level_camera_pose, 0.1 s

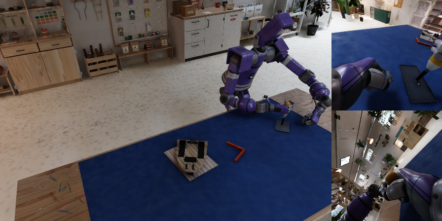R 868 931 1455, 91 -5 42, 42 -4 -91, 0, tips 36 63 103, 20 36 70, 6 34 69, -9 32 63. L 946 1069 1402, -60 74 29, 21 -20 96, 0, tips 35 -65 102, 21 -42 64, 5 -40 64, -10 -38 58. Base. Camera 1104, -3 54 84, 100 5 0
R717733614591495542542496409000t500500500i500500500m500500500r500500500 L737767601440574529521480596000t500500500i500500500m500500500r500500500 B500500500

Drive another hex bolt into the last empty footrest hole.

R717732614591496542542496409000t498502499i502508487m500510491r499509490 L737767601440575529521480596000t500499500i500500501r500500501
